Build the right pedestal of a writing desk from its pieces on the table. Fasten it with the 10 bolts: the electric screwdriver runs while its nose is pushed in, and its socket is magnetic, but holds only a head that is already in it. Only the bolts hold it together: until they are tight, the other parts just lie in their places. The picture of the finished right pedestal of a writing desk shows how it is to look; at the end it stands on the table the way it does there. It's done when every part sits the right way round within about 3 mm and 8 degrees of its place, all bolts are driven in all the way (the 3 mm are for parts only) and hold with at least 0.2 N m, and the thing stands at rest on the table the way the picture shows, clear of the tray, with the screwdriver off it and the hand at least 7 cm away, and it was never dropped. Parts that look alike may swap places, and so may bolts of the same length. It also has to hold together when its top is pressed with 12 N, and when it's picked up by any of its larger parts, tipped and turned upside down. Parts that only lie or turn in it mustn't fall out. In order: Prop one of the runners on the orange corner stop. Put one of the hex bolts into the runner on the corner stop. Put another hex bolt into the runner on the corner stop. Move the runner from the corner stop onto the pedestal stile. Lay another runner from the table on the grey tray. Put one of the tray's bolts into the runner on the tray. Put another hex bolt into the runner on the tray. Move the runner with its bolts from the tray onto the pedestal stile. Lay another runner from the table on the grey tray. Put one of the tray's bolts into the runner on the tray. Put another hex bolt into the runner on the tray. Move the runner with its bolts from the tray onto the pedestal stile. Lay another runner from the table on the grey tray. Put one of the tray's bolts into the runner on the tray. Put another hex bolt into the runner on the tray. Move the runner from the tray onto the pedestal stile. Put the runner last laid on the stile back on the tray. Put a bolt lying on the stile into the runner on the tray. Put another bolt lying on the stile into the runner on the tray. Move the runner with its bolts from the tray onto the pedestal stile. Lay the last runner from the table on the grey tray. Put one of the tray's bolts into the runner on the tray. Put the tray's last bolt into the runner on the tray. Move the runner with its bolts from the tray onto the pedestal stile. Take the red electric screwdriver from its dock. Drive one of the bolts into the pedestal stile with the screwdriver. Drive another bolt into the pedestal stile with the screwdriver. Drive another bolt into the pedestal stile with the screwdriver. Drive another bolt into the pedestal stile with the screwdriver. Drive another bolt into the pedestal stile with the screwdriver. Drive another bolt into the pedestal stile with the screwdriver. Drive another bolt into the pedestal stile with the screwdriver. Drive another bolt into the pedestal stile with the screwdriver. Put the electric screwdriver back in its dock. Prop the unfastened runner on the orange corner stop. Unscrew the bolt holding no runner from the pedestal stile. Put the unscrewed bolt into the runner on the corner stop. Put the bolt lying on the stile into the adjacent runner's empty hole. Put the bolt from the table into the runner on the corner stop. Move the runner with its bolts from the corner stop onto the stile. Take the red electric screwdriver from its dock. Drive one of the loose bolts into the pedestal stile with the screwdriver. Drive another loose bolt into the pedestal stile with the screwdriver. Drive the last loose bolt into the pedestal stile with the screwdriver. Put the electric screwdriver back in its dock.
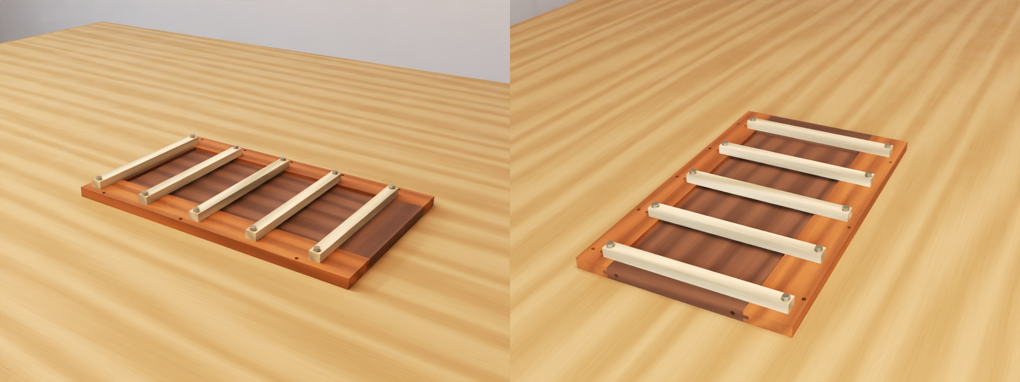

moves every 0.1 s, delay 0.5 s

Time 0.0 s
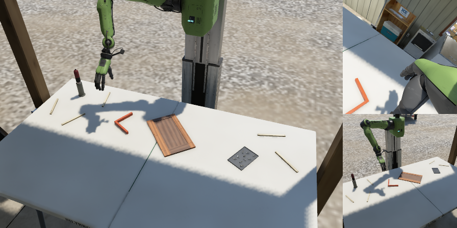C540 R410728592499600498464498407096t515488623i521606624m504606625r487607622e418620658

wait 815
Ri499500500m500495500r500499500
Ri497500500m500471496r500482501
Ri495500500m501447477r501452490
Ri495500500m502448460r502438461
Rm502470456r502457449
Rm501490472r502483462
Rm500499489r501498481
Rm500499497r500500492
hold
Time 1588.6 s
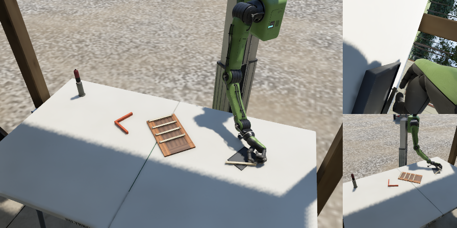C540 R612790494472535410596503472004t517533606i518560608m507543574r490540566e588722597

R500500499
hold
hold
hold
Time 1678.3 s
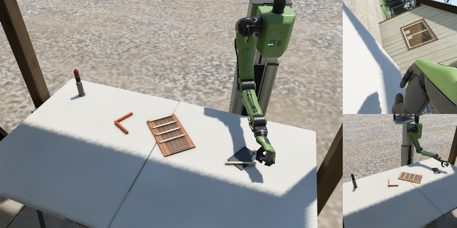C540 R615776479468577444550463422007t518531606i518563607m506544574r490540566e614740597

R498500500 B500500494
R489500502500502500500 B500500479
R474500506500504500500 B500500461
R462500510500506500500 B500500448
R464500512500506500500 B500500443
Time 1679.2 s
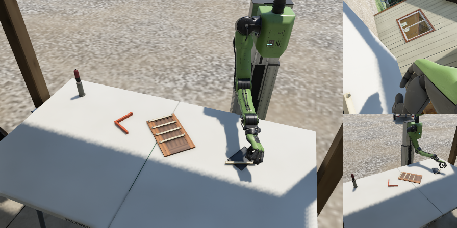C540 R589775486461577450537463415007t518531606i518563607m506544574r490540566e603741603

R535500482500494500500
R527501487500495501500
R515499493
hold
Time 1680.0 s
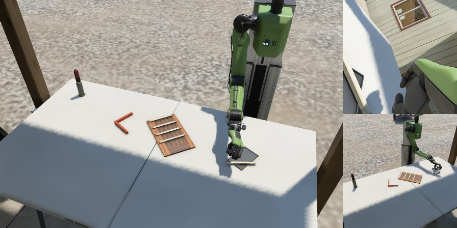C540 R577775491457577452531463412007t518531606i518563607m506544574r490540566e601740606

hold
hold
R501501500501500499500
R503503501502501496500
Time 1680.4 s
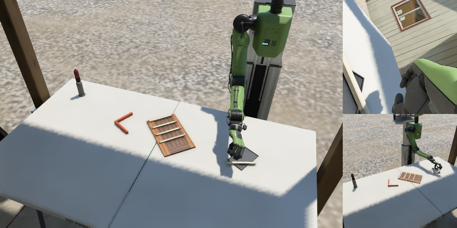C540 R578775491458577452531463413007t518531606i518563607m506544574r490540566e601740606

R505505502504502493500
R508507502506503490500
R510508502508504488500
R510510503510504487500
R510510504511505487500
R510510504511505488500
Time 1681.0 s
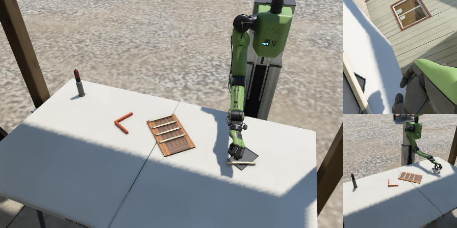C540 R579777491461581456527464411007t518531606i518563607m506544574r490540566e602740606

R510510504511506488500
R511510505512506488500
R511508504511506489500
R510508504510506490500
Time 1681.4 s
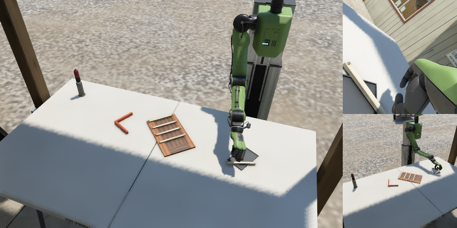C540 R584782493475592470515473405007t518531606i518563607m506544574r490540566e602737602

R508507504508506492500
R505504503506504494500
R503502502504503497500
R502501501
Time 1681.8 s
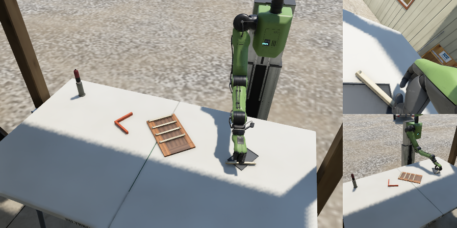C540 R589786496490599488503488401007t518531606i518563607m506544574r490540566e601734597

R501500500500500500500
hold
hold
hold
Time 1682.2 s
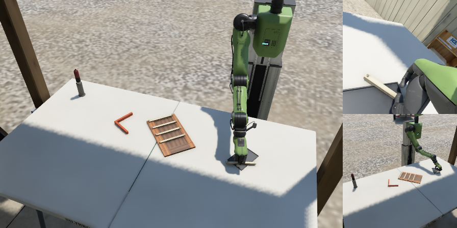C540 R591789498499600498495498400007t518531606i518563607m506544574r490540566e601732595

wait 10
R501505499
R501512498
R501514498
R501512499
R501508500
hold
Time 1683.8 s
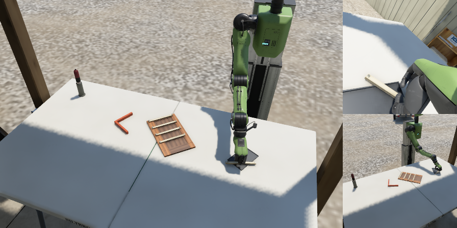C540 R592789498499600498495498400007t518531606i518563607m506544574r490540566e601731594

hold
hold
hold
hold
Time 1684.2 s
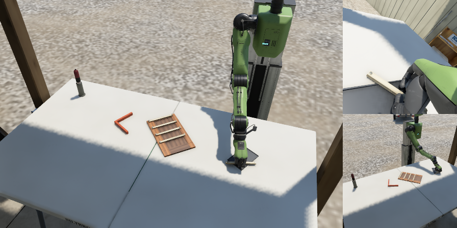C540 R592794497499600498495498400007t518531606i518563607m506544574r490540566e601730593

R500501500
R500502500
hold
R499501500
R499502500
hold
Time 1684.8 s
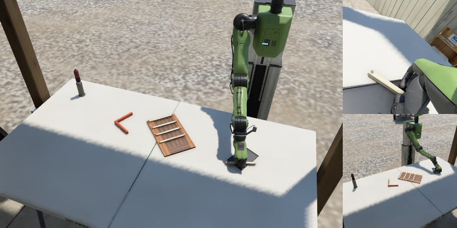C540 R592795497499600498495498400007t518531606i518563607m506544574r490540566e601730593

hold
hold
hold
hold
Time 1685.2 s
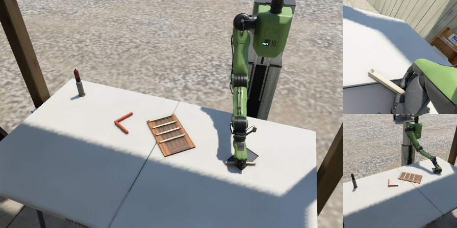C540 R592796497499600498495498400007t518531606i518563607m506544574r490540566e600730592

hold
Rt500505500i500496500
hold
Ri500495500
Ri501495500
Rt500498500i500499500
Rt500500498i500498498m500500499r500500498
Rt500502498i500498498m500500497r500500497
Rt501504498i501497498
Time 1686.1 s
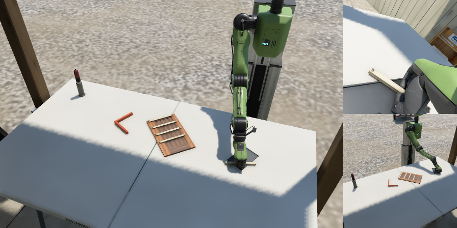C540 R592796497498600498495498400003t518535606i518560608m506544574r490540566e600730592

Rm500500497r500500497
Rm500500497r500500497
Ri500497499m500500497
Rm500500497r500500497
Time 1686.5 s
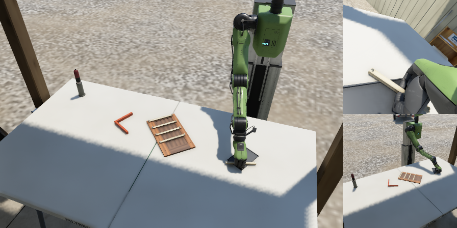C540 R592796497498600498495498400002t517534606i518558607m506544573r490540565e600730592

Rm500500497
Rm500500497r500501498
Rm500501498
Rr500501499
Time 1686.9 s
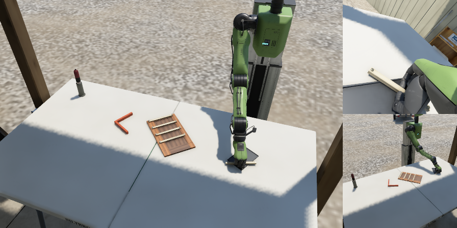C540 R592796497498600498495498400000t518535605i519558607m506544569r490540561e600730592

R500499500r500501499
R500495500
R500490500
R501486501i501496499
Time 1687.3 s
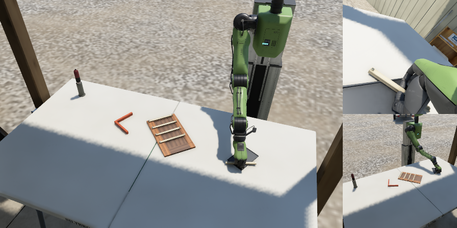C540 R592796497498600498495498400000t518535605i518557607m506544565r490541558e600730592

R501484501
R501486500
R500489499t500503499
hold
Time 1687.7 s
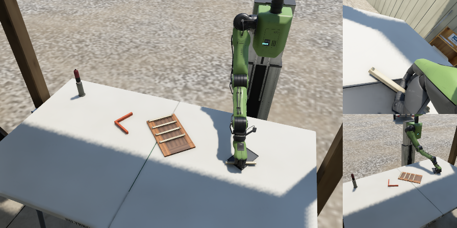C540 R592794497499600498495498400001t518535605i518557607m506545565r490542557e601730593

hold
hold
hold
hold
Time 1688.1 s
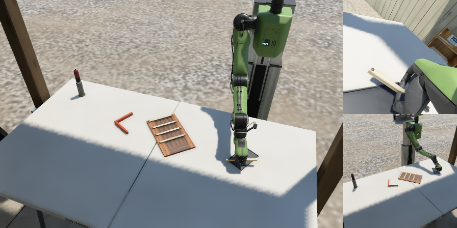C540 R592788497499600498495498400001t518535605i519557608m506545565r490542557e601731594

hold
hold
hold
hold
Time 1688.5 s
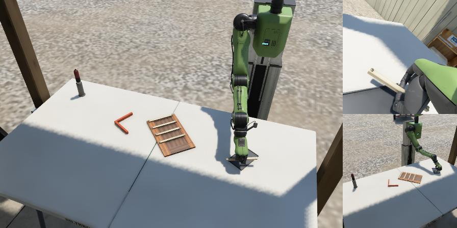C540 R592788497499600498495498400001t518535606i519557608m506545565r490542557e601731594

hold
hold
hold
hold
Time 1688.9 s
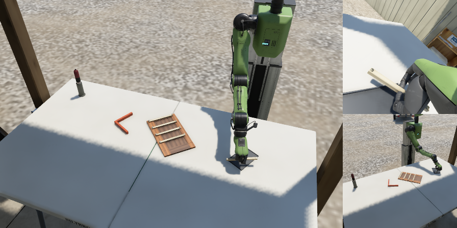C540 R592788497499600498495498400001t518535606i519557608m506545565r490542557e601731594

Rt500503500i500496498
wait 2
Ri501497498
Rt501504498
hold
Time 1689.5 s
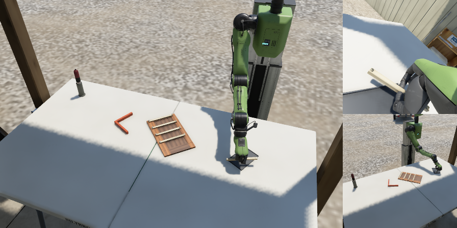C540 R592788497499600498495498400001t518535606i519557608m506545565r490542557e601731594

hold
hold
hold
hold
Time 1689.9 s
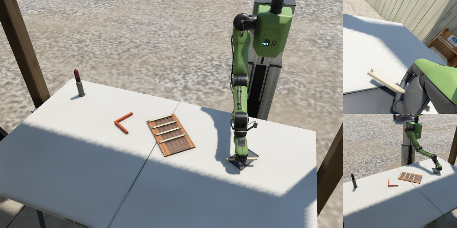C540 R592788497499600498495498400001t518535607i519557608m506545565r490542557e601731594

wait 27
R500499501
R499498504500501499500
R498498507500502499500
R497498510500502499500
R495498513500503499500
R494497517499504499500
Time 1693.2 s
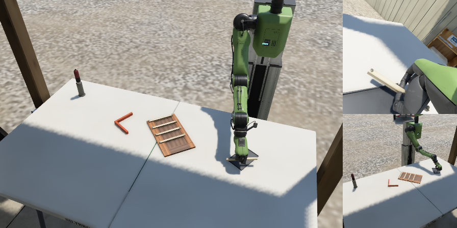C540 R592787497499600498495498400001t518535606i519557608m506545565r490542557e601731594

R494496521498504499500t501503499
R493495524497505499500
R493494526496505500500
R493494528495505500500
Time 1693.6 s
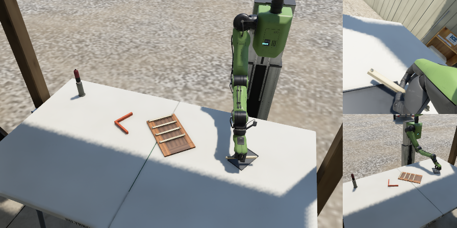C540 R591786500500600498492498400001t518535606i519557608m506545565r490542557e602735599

R493494528495506500500
R492493528495506500500
R492493528496505500500
R492494529496505500500
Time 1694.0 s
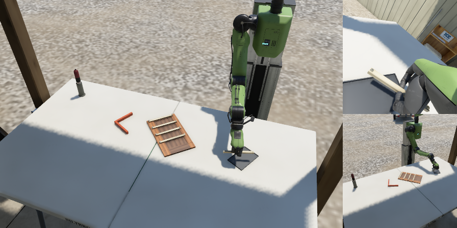C540 R588784510501600494485494401001t518535606i519557608m506545565r490542557e602742610

R493494529496504500500
R494492529496504501500
R494491528497504501500
R494491529498504501500
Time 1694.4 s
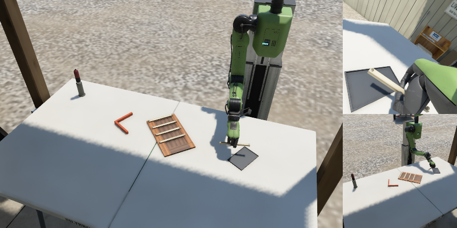C540 R585781522500599486477486404001t518535606i519557607m506545565r490542557e603748625

R494492529498503501500
R495492528498503501500
R495491528498503501500
R496490528499502501500
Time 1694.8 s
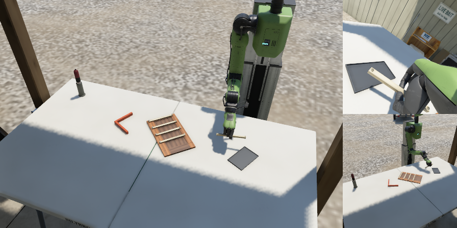C540 R582778534499598479471480406001t518535606i519557607m506545565r490542557e603751639

R496490528499501502500
R497491526499501502500
R497492523
R498493520500500502500
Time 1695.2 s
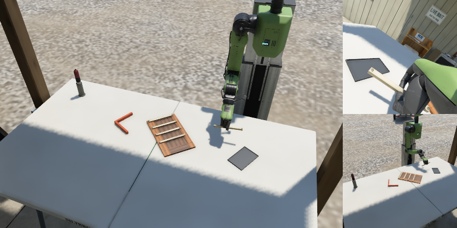C540 R579774547497597476467476409001t518535606i519557607m506545565r490542557e601752652

R498494517
R498495513501500501500
R499496508
hold
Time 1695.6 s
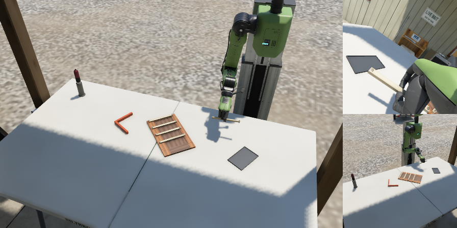C540 R577770558494596474466474410001t518535606i519557607m506545565r490542557e597751664

hold
R500500500t501504498
hold
hold
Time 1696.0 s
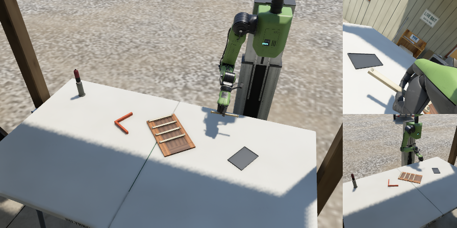C540 R576767565492596475467473410001t518535606i519557607m506545565r490542557e595749669

hold
hold
B500500501
B500500502
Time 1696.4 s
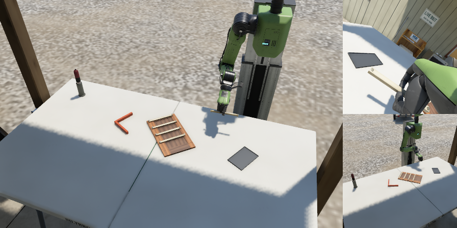C540 R576767566492597475466474409001t519535606i519557607m506545565r490542557e595749669

R501500499 B500500503
B500500503
R501500499 B500500503
R501500499500499500500 B500500504
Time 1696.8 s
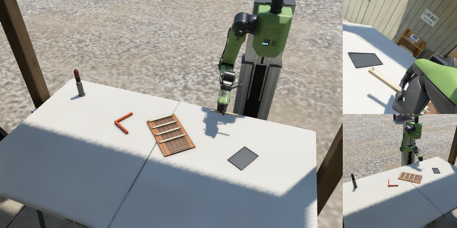C540 R576767565492597475467474409001t519535606i519557607m506545565r490542557e595749669

R501500499 B500500505
R501500499 B500500505
B500500506
R501500500 B500500506
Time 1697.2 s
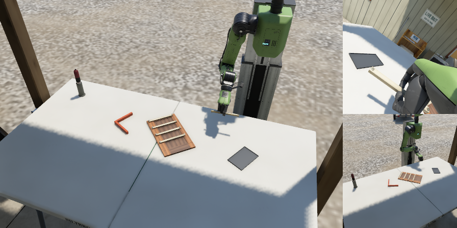C540 R577767565492597475467474409001t519535606i519557607m506545565r490542557e595749669

R502499500t500503499 B500500507
B500500507
R501500499 B500500508
B500500508
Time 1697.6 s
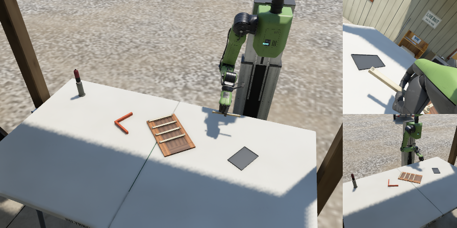C540 R579767563492597475469474408001t519535606i519557607m506545565r490542557e595749667

R501500499 B500500509
R501500499500499501500 B500500510
R501500499 B500500510
B500500510
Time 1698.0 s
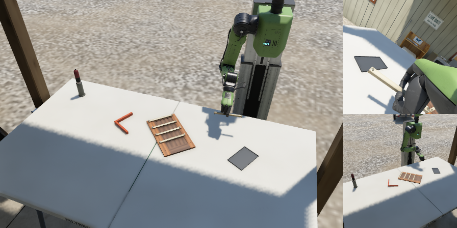C540 R582767561493597475472474408001t519535606i519557608m506545565r490542557e596750666

R501500500 B500500511
R501500500 B500500512
R501500499 B500500512
R501500499 B500500513
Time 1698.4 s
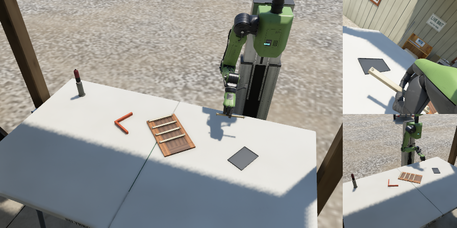C540 R585767559493596474475474407001t519535606i519557608m506545565r490542557e596750664

R501500499500500500500 B500500513
B500500514
R501499500 B500500514
R502499500 B500500515
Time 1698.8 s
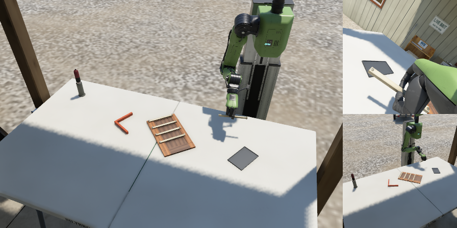C540 R589767557495596474479474406001t519535606i519557608m506545565r490542557e596750662

B500500515
R501500499 B500500515
B500500516
R501500500500500500500 B500500517
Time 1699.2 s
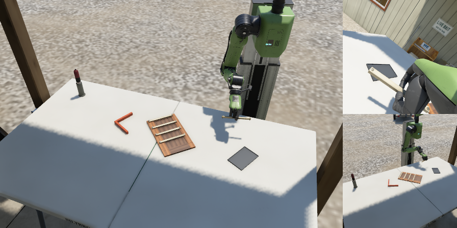C540 R593767554496596474482474405001t519535606i519557608m506545565r490542557e597750660

R502500500 B500500517
B500500517
B500500518
B500500518
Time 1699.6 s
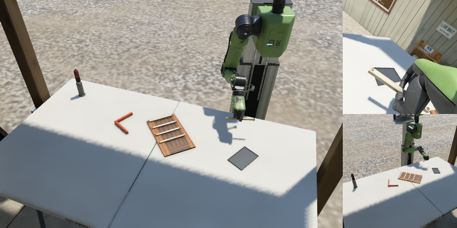C540 R598767551497596474487474404001t519535606i519557608m506545565r490542557e597750657

R501500499500499500500 B500500518
B500500519
B500500520
R501500500 B500500520
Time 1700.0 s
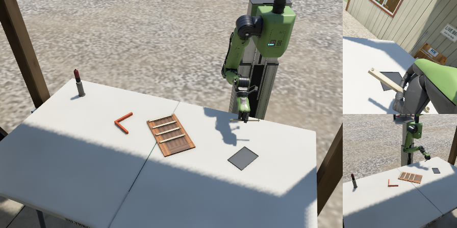C540 R604767549499596474492474404001t519535606i519557608m506545565r490542557e598750655

B500500520
B500500520
B500500521
R501500500 B500500521
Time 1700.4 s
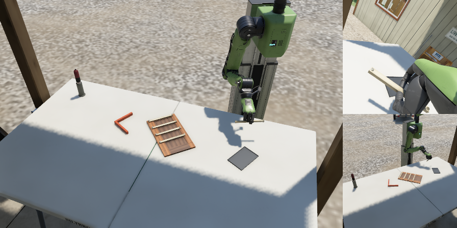C540 R611767546500596474499474404001t519535606i519557608m506545565r490542557e599750651

B500500521
R501500499 B500500522
B500500522
R501500500 B500500522
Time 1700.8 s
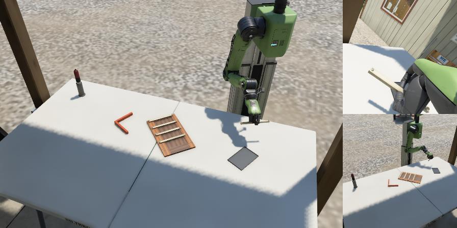C540 R618767544502596474505474404001t519535606i519557607m506545565r490542557e599750647

B500500522
B500500523
R501500500 B500500524
B500500524
